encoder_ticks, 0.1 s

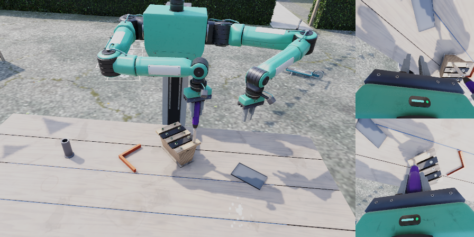R joints 86 1 -86 88 -97 92 62, 525 136 1050, 4 2 -100, 42 -91 0, 29. L joints 103 71 -112 119 -91 79 -103, 481 372 1012, -1 0 -100, 50 -86 0, 22. Torso joints 706. Base. Camera 1412 95 1659, -81 -4 -59, -7 100 4
3023,2060,1069,3046,946,3100,2748,29,3222,2858,769,3400,1012,2950,877,22,706,0,0,2048

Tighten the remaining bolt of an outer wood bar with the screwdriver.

3019,2050,1071,3013,963,3107,2726,0,3223,2858,769,3399,1013,2950,877,23,706,0,0,2048
